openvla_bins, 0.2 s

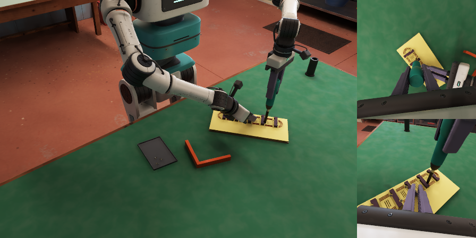R 299 -7 1303, 63 22 75, 56 53 -63, 9. L 358 -100 1218, -2 78 63, -65 46 -60, 35. Base. Camera 854, 1 -78 -63

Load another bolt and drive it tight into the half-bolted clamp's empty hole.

128 128 128 128 128 128 19 128 124 125 128 128 128 48 128 128 128
